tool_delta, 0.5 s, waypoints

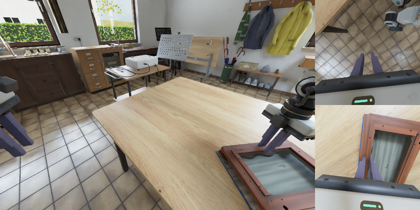R 426 382 280, 0 100 1, 11 1 -99, 15. L -401 287 211, 0 100 0, 26 0 -97, 25. Base. Camera 439, 0 55 84, 100 0 0

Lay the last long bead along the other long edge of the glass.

R501501499499500500515 L500500500500500498500 B500500500
